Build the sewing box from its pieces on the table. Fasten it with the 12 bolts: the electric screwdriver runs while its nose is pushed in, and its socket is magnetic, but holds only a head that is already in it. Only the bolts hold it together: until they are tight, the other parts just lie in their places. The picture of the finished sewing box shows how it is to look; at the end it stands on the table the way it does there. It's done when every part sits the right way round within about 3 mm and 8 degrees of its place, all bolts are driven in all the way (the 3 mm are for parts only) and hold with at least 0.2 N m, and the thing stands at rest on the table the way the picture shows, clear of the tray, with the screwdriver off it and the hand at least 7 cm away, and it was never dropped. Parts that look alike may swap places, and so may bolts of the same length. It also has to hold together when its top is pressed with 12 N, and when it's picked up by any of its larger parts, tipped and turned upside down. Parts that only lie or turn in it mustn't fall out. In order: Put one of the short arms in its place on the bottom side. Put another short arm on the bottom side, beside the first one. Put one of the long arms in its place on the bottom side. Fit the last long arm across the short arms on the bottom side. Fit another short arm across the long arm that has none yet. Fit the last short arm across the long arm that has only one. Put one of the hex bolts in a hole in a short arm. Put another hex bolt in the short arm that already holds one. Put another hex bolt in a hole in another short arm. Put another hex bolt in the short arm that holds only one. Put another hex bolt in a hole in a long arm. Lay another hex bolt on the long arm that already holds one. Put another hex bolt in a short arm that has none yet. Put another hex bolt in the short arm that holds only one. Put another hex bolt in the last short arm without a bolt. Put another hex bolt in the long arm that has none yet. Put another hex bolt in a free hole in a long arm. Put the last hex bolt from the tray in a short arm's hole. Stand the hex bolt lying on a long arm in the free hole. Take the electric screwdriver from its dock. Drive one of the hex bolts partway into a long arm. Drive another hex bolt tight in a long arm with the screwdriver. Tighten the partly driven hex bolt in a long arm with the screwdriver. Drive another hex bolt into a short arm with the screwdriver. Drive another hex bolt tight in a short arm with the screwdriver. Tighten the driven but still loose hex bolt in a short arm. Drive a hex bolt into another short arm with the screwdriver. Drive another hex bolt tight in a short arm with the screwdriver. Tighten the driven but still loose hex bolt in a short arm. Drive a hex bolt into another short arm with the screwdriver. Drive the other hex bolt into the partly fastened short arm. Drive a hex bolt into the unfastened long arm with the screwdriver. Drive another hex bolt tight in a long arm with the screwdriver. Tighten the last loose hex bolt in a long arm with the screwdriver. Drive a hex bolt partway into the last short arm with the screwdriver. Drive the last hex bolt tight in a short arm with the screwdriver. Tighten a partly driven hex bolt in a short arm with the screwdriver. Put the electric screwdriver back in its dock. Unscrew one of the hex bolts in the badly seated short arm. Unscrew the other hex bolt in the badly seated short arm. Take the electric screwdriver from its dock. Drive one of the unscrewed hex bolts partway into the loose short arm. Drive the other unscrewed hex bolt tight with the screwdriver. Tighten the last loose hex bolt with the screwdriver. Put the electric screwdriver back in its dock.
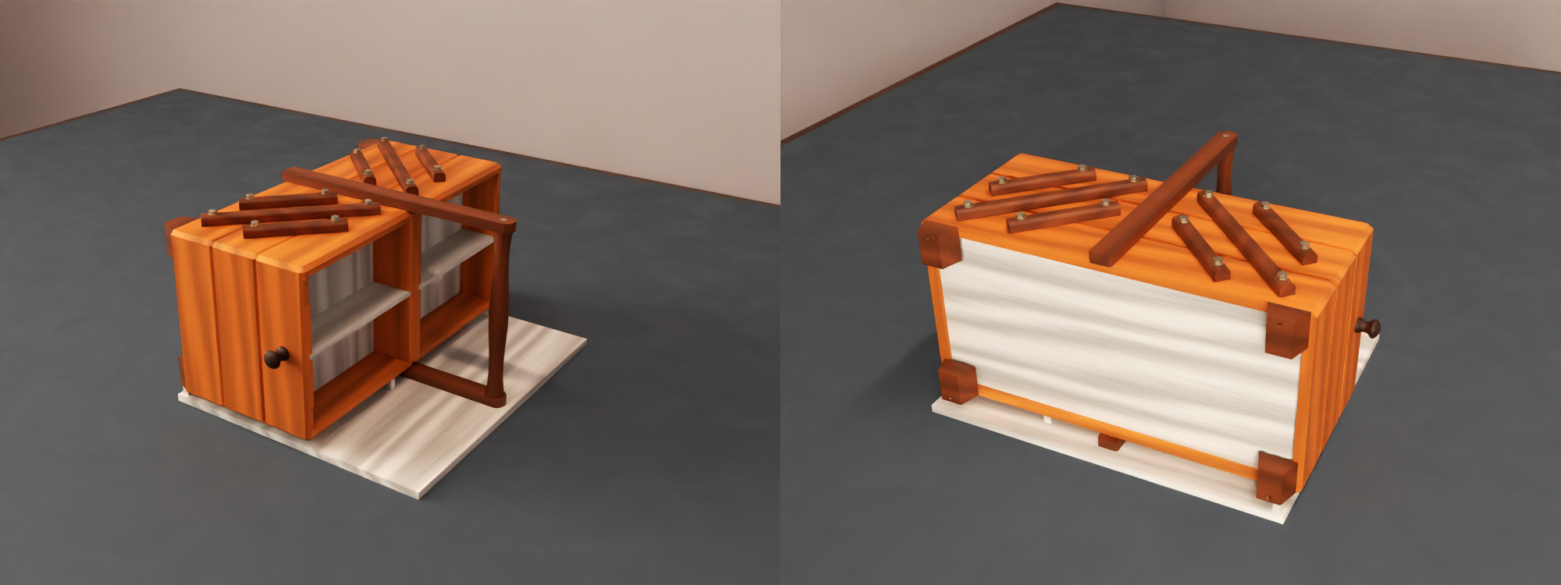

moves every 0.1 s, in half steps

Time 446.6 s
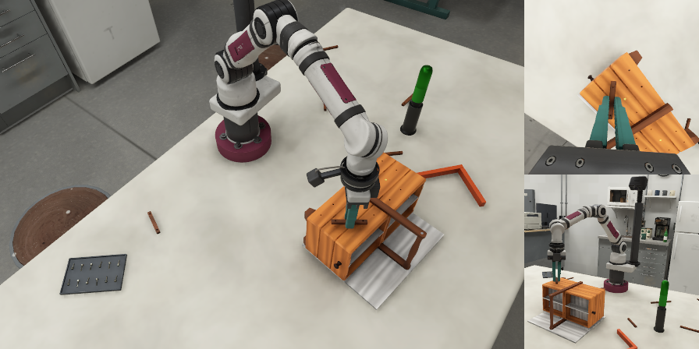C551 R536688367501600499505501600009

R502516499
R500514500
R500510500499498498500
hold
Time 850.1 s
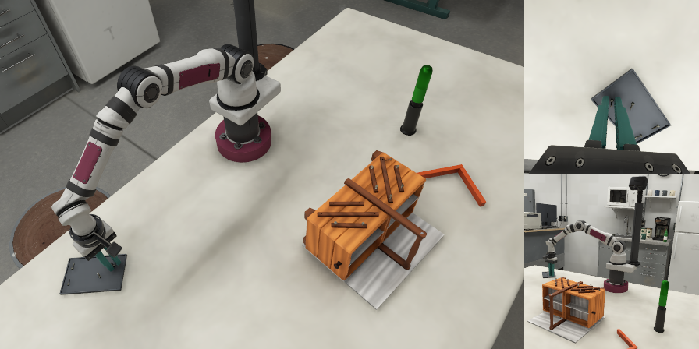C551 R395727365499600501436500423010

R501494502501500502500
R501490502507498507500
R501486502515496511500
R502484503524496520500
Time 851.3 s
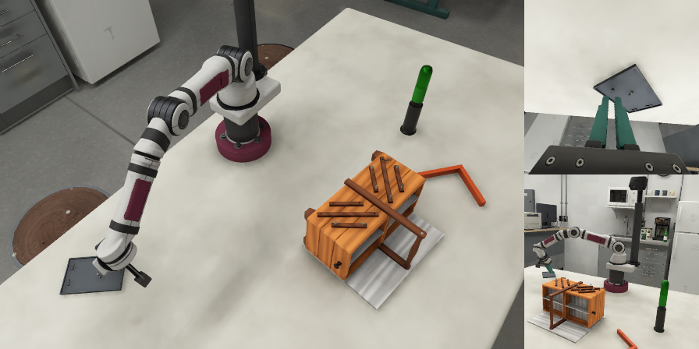C551 R395722366456582536436500423010

R498500501501500502500
R500500500
hold
hold
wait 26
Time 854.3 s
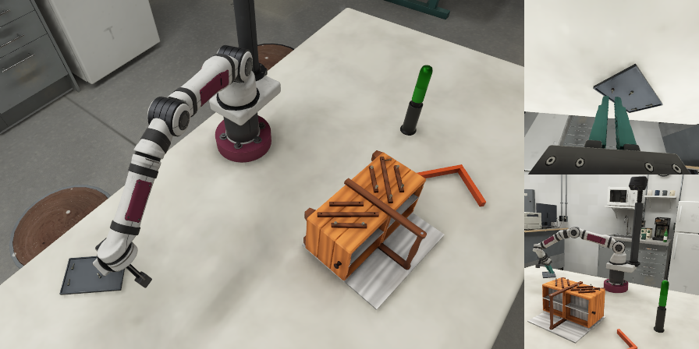C551 R395722366456582536436500423010

R500504500
R498510501
R497516502500502500500
R498520501500504500500
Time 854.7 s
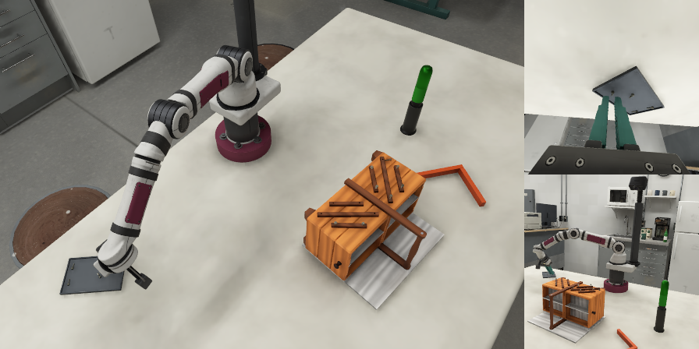C551 R395724366456582537435500424010

R500520500
R500516500
hold
hold
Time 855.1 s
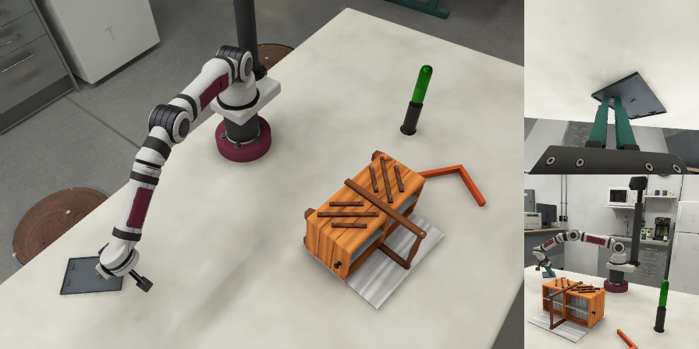C551 R395727366457582537435500424010

hold
R500500500500500500496
hold
hold
R500500500500500500497
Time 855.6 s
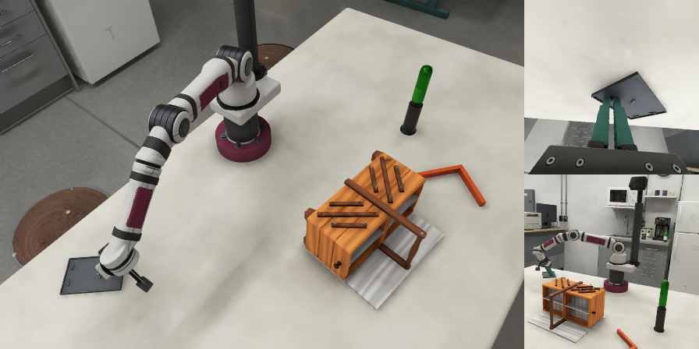C551 R395727366457582537435500424006

hold
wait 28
R499498498
R499494498
R502486499
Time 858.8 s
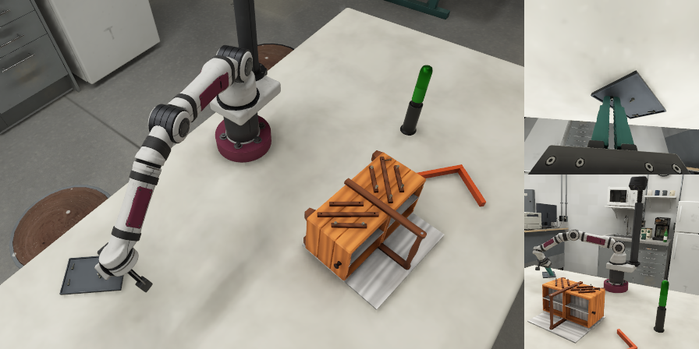C551 R395726366457582537435500424006

R508476497500498500500
R519464489502494496500
R533454481503490493500
R551448475502484489500
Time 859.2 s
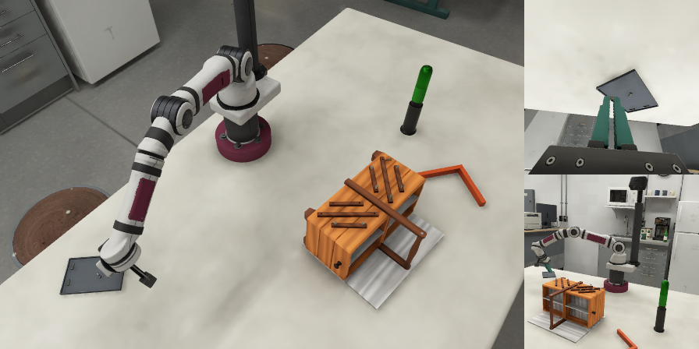C551 R399719364457583536438502422006

R564450473504480485500
R577454469507476483500
R585458468509474481500
R594460469508474480500
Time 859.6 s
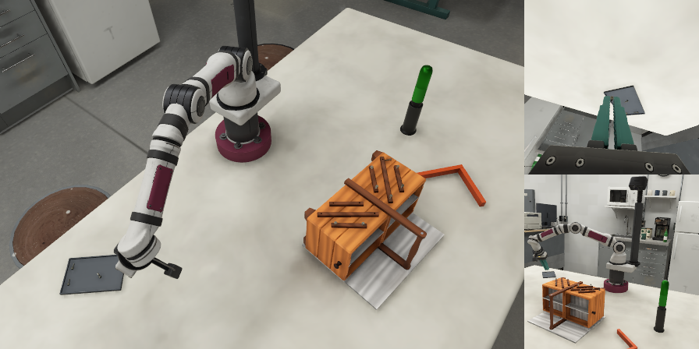C551 R417708357462587532456513411006

R598460471508472477500
R596458475508470477500
R595458481508470474500
R595462485508470474500
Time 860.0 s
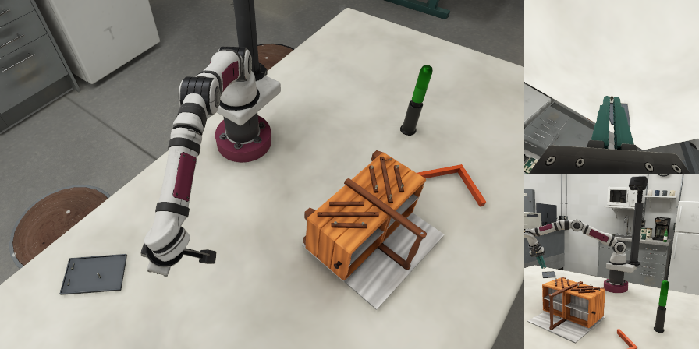C551 R438699352470591529479524405006

R598468489508470474500
R600470495510468473500
R600472499509466471500
R602472501509466471500
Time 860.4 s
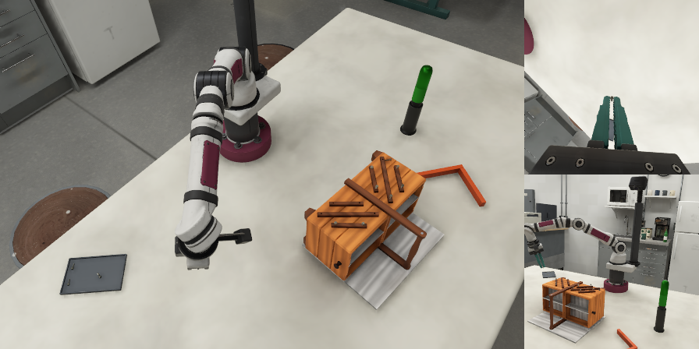C551 R459692351480594529508531405006

R601470503511466470500
R600472512509466469500
R597472519509466469500
R598474523511464467500
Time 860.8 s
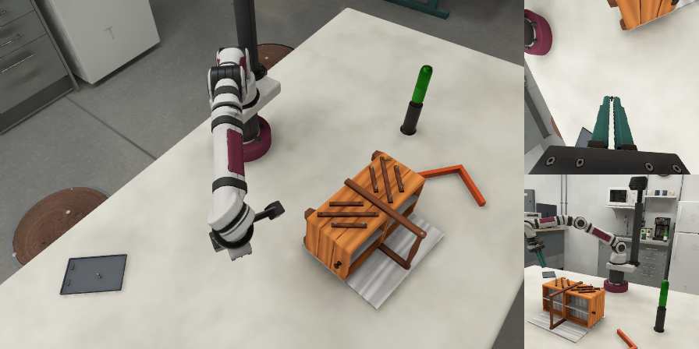C551 R480686354492594532539532414006

R599476525513464466500
R597478529513464466500
R596480534513464463500
R594480541515464462500
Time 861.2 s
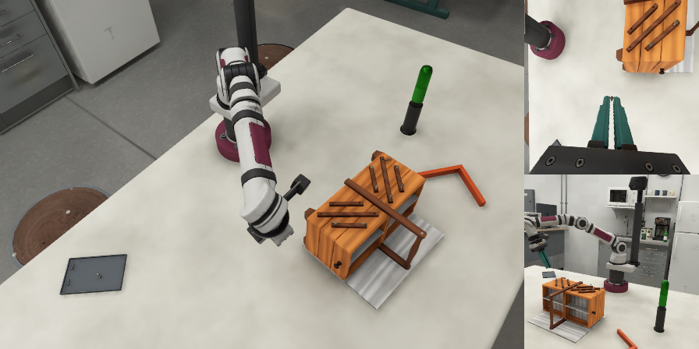C551 R500681361506591540567526431006

R593482546516464461500
R588488550517464463500
R586494554519466462500
R583502556522470462500
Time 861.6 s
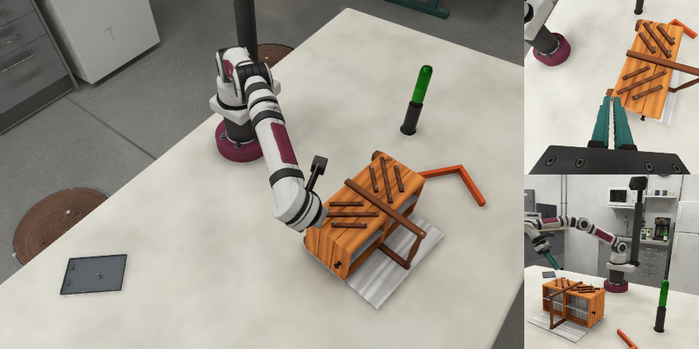C551 R519679371517582554588512454006

R574510555521472465500
R556520543519480472500
R541526532518486480500
R523526518512492489500
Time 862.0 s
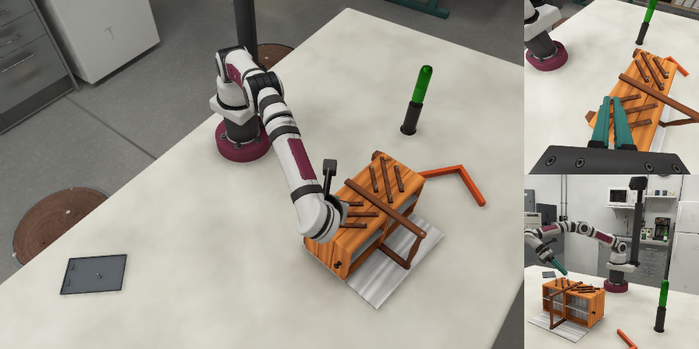C551 R530683380521571567595502468006

R510520507505496494500
hold
R500504500
hold
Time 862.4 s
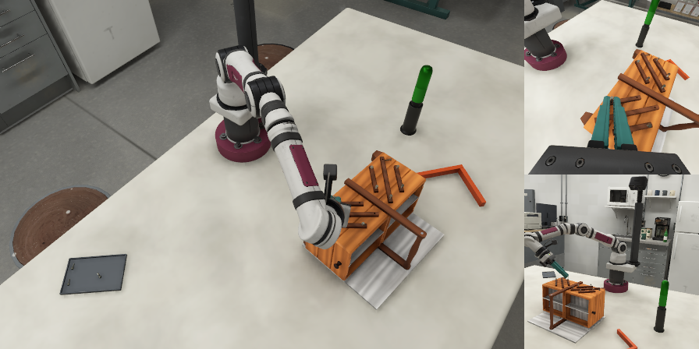C551 R530685381522570568595500469006

hold
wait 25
R500500500504500505500
R502502499504500509500
R502504499
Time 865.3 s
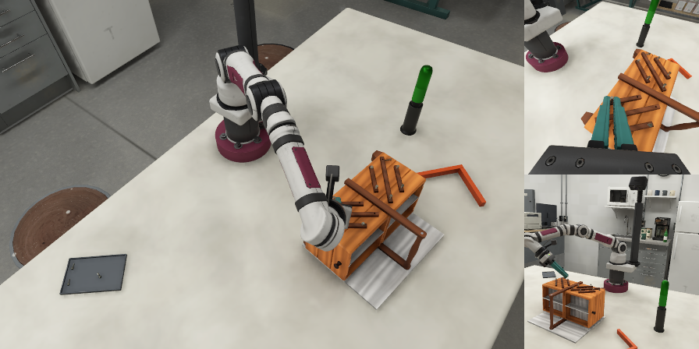C551 R530685380520569569595504469006

R500504500
R500504500
R500502500
hold
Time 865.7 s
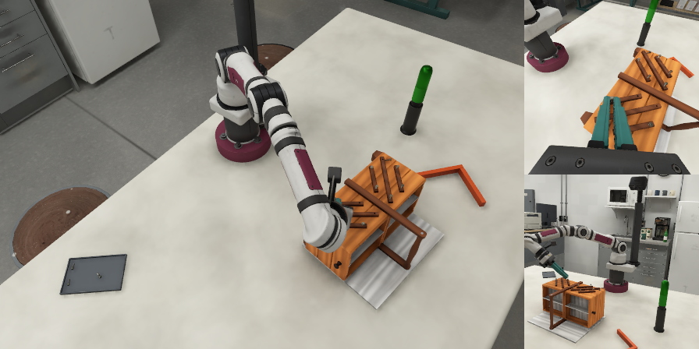C551 R531686380519569570595505469006

hold
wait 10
R498498501496500501500
R500498503492500503500
R501500502
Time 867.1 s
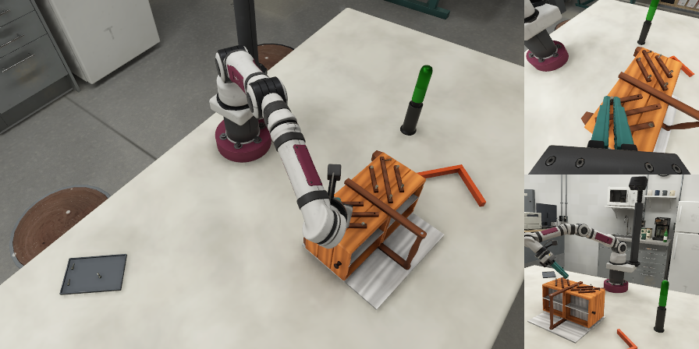C551 R530686381519571568595505469006

hold
hold
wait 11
R502498499503500500500
R502498499504500502500
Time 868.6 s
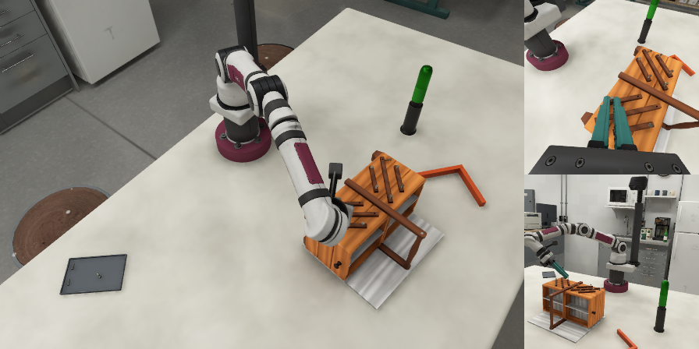C551 R531685381518571568595505469006

hold
hold
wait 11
R497500500
hold
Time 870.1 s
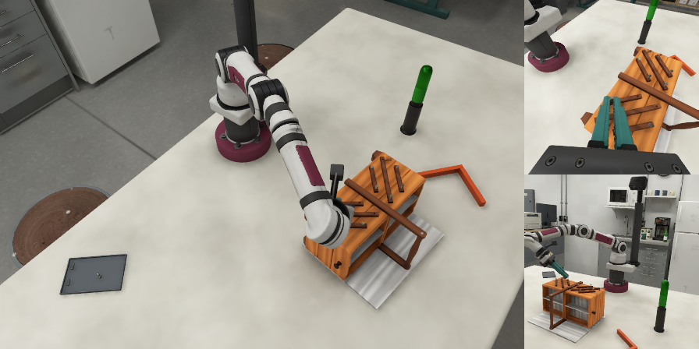C551 R531685381518571568595506469006

R497500500
hold
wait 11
R500500500499500498500
R500502500500500493500
